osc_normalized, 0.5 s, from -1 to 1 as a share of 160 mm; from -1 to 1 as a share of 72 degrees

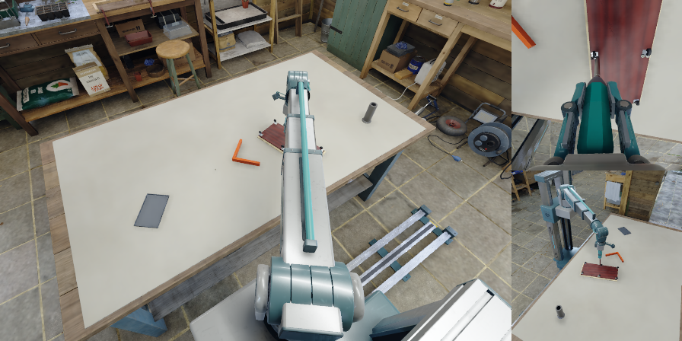R 619 -430 151, -2 3 -100, 26 -97 -3, 28. Base. Camera 18 130 902, 51 -33 -79, -54 -84 0

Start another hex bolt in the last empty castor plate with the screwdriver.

[0.000, 0.000, -0.061, 0.000, 0.000, 0.000, 1.00, 0.000, 0.000, 0.000]
